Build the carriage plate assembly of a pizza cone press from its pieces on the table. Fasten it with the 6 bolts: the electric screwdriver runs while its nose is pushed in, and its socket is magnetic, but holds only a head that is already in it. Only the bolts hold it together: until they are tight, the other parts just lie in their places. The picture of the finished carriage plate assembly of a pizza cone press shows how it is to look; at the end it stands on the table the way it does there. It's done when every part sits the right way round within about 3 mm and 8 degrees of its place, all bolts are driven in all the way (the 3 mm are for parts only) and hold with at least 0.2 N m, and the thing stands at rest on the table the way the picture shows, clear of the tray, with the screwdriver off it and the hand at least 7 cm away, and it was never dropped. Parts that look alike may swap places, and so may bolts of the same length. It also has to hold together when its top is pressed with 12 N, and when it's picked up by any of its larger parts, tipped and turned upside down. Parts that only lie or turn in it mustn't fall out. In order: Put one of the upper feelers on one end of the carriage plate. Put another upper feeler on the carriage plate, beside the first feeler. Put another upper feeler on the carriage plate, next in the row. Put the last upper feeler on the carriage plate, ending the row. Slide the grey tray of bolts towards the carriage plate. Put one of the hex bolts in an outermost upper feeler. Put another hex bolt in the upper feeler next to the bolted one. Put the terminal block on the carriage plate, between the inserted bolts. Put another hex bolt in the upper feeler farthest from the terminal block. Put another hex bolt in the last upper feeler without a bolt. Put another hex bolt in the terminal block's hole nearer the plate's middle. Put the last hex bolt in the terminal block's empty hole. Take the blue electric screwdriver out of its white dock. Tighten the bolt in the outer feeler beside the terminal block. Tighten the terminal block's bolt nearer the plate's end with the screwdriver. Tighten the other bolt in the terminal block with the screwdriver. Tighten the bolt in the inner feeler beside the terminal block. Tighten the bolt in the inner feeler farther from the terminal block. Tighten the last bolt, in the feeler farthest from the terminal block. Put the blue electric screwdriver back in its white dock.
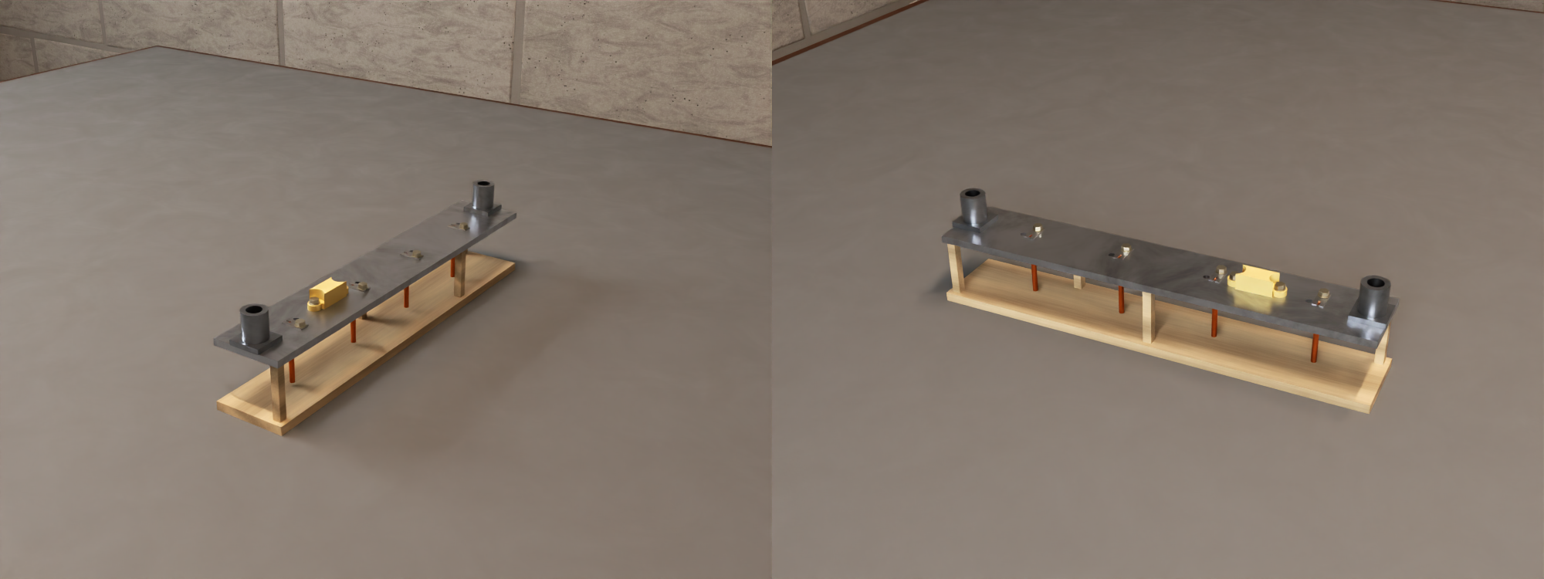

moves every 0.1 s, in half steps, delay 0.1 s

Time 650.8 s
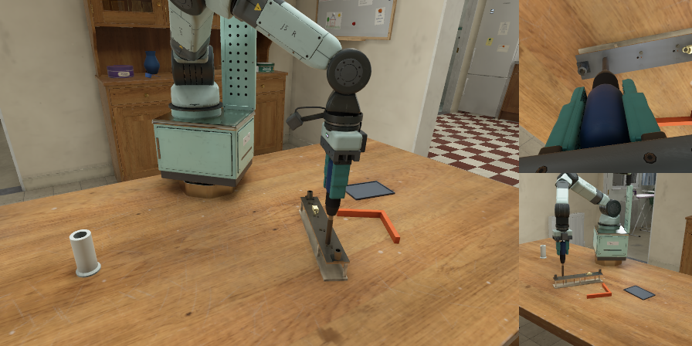C523 R539572397500600500493500600036e471476421

hold
R498502499
hold
R500498500
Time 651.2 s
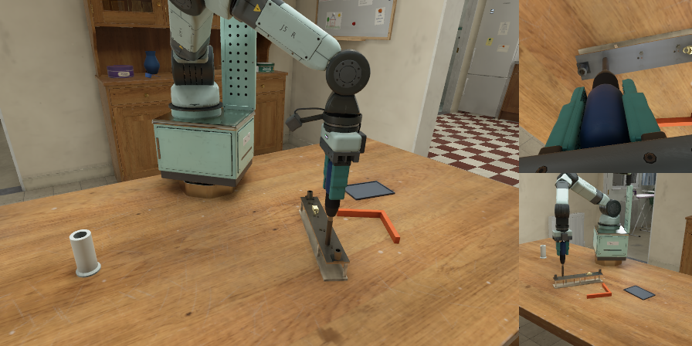C523 R539573397500600500493500600036e471477421

R503500499
R503502499
R502504501
R500506500
